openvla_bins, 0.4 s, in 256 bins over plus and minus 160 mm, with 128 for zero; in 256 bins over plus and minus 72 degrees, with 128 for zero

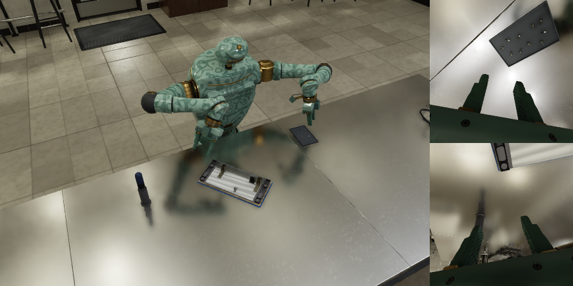R -58 29 1415, -36 89 28, 85 44 -28, 60. L 494 -116 1628, 24 78 58, 47 -62 64, 40. Base. Camera 1192, -2 -73 -68

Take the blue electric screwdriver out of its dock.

66 134 92 127 170 151 140 128 128 128 128 128 128 93 128 128 128
